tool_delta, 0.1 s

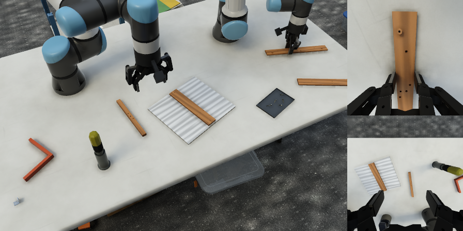R -80 736 715, 1 100 0, -90 0 -43, 85. L 564 1047 1255, 1 100 -4, -11 4 99, 38. Camera 1073, -1 78 62, 100 1 0

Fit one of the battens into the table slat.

R496494502501503501500 L500499495500500500490
